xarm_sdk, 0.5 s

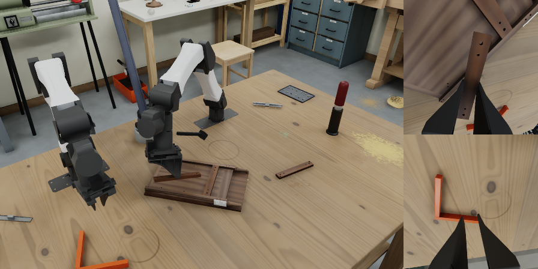R 350 -326 119, 27 2 -96, -1 100 2, 22. L 337 -71 81, 25 -22 -94, 91 -27 30, 21. Camera 1027 -464 782, -67 47 -58, 59 81 -2
right.set_servo_cartesian([350.2, -326.4, 119.2, 179.0, 15.9, -179.9])
right.set_gripper_position(245)
left.set_servo_cartesian([337.5, -70.6, 80.7, 162.2, 7.8, 70.8])
left.set_gripper_position(239)

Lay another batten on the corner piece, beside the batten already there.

right.set_servo_cartesian([349.9, -328.2, 119.7, 179.2, 16.0, -180.4])
left.set_servo_cartesian([325.7, -30.9, 79.0, 176.1, 5.7, 108.8])
left.set_gripper_position(206)
